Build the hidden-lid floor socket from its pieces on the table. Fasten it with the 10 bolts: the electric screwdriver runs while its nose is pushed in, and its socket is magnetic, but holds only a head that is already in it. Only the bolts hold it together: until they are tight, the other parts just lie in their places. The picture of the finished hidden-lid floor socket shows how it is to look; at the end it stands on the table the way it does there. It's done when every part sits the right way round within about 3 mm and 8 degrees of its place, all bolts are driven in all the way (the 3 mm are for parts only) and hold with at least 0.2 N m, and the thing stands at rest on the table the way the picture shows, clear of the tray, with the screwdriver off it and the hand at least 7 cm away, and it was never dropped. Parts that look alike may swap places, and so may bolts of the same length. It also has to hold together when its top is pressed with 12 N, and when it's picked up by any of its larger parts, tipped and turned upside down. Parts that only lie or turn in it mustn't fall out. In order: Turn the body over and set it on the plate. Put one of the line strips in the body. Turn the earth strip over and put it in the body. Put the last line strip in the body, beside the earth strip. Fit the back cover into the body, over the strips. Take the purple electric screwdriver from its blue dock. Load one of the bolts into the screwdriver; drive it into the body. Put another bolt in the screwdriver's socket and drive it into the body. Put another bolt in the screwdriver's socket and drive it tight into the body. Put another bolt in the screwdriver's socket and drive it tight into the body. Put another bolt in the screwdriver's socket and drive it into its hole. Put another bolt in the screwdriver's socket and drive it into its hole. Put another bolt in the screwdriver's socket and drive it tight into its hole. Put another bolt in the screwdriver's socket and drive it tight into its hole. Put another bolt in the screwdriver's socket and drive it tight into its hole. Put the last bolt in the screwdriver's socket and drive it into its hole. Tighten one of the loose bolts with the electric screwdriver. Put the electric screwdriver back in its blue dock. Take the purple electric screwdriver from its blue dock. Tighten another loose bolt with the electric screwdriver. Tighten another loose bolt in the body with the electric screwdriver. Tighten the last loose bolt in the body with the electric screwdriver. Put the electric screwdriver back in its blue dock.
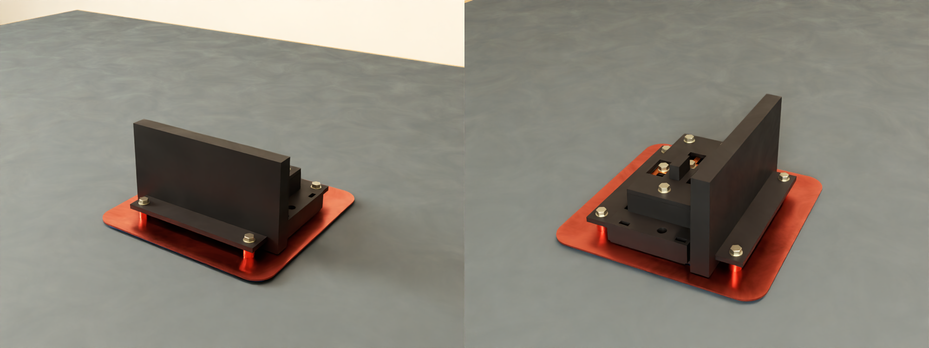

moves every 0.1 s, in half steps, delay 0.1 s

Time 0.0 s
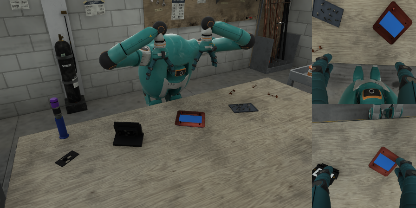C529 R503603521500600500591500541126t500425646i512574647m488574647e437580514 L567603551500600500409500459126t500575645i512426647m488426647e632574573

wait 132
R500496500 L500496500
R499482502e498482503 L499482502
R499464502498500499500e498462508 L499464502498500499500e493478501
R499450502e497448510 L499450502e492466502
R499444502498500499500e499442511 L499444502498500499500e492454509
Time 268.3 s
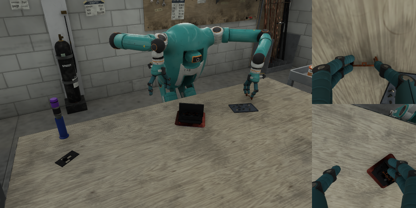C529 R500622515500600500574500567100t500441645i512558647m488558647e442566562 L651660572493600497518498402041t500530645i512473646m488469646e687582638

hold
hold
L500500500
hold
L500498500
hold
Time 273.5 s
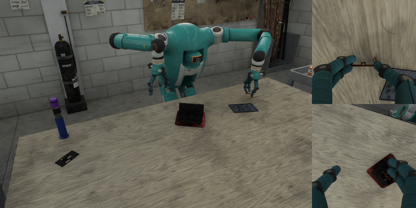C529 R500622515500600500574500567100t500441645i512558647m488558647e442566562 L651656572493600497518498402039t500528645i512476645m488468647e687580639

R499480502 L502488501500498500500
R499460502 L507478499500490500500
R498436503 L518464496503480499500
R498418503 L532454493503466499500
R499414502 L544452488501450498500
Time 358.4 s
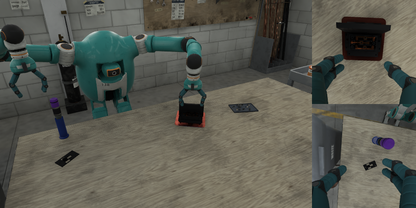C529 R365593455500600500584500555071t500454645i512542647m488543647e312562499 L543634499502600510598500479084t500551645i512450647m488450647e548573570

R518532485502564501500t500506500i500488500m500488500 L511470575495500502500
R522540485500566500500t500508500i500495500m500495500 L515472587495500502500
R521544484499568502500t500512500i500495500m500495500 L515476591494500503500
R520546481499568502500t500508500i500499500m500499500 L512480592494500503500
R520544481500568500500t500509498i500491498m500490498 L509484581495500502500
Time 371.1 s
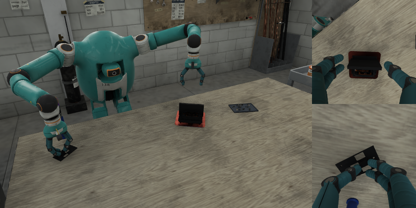C529 R392654431498600502421500438010t500486646i512515647m488510645e338589480 L548623536500600500598500479084t500551645i512450647m488450647e552562611

R527478513501484498500
R544468520501474498500
R560466527498466499500i500493498
R571468533498460499500
R580478538501456498500e544492488
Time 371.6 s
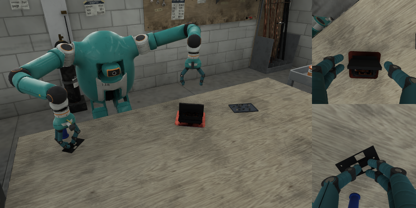C529 R405646438498600501440500420010t500486646i512515647m488510645e344587478 L548623536500600500598500479084t500551645i512450647m488450647e552562611

R584488538501456498500
R586494539499458497500i500494498
R585494541499456497500
R582490542498456499500
R583490545498456499500
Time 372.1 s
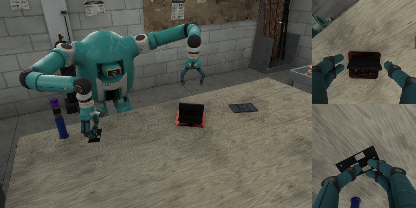C529 R426644448500600500474500403010t500486646i512515647m488510645e355588476 L548623536500600500598500479084t500551645i512450647m488450647e552562611

R583490545499458497500
R585490546499458497500e567492499
R585492546498456499500
R586492546498456499500
R586492546498456499500
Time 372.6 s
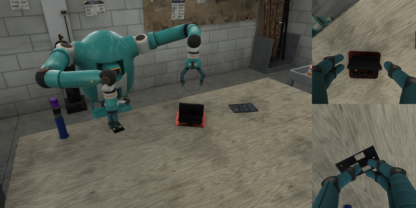C529 R452641462501600499520499402010t500486646i512515647m488510645e378587476 L548623536500600500598500479084t500551645i512450647m488450647e552562611

R590488548498456499500
R586490546498456499500
R585494546497456498500
R586494544497456498500
R584494543498458499500e581484536
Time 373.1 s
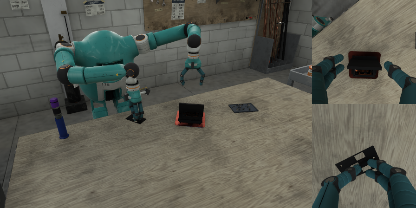C529 R476639475502600497559497419010t500486646i512515647m488510645e400586482 L548623536500600500598500479084t500551645i512450647m488450647e552562611

R579492540498460499500
R567492531497466501500
R549494523498476499500
R531494515498484499500
R515496506498492499500
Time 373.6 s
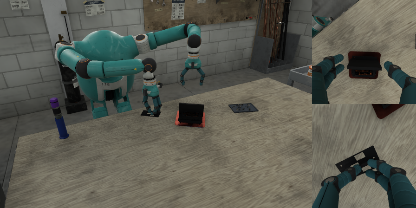C529 R491637482502600497578496438010t500486646i512515647m488510645e415583491 L548623536500600500598500479084t500551645i512450647m488450647e552561611

hold
hold
hold
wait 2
Ri500493498 B500504500
B500509500
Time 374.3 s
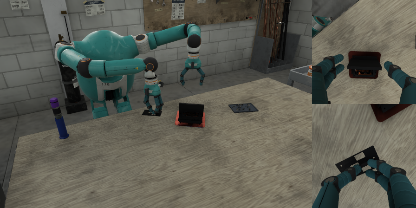C529 R492637483503600496580495440010t500486646i512515647m488510645e417582492 L548623536500600500598500479084t500551645i512450647m488450647e553561611

B500514500
B500518501
B500523501
B500526501
B500529500
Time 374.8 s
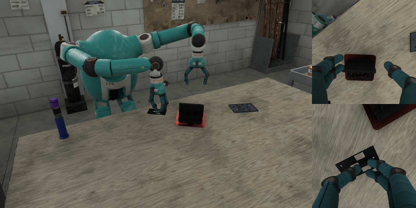C529 R501637487503600496580495440009t500486646i512515647m488510645e427582497 L557623540500600500598500479084t500551645i512450647m488450647e563561616

B500532500
B500535501
B500536501
B500537501
B500536501
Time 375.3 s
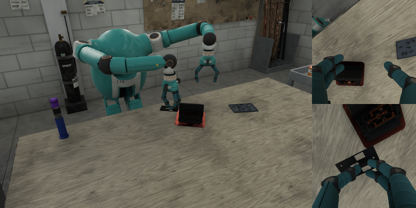C529 R517637494503600496580496440009t500486646i512515647m488510645e441582503 L572623548500600500598500480084t500551645i512450647m488450647e576561622

B500536501
B500534501
B500532501
B500529500
B500526500
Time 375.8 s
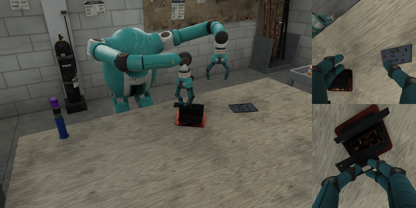C529 R535637502503600496580496440009t500486646i512515647m488510645e459582511 L590623556500600500598500480084t500551645i512450647m488450647e594561631

B499522501
B499518501
B500514500
B501509500
B500504500
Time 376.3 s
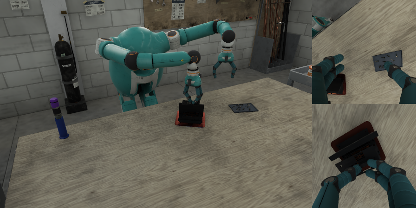C529 R546637507503600496580496440009t500486646i512515647m488510645e470582516 L601623561500600500598500480084t500551645i512450647m488450647e605561636

hold
hold
hold
hold
hold
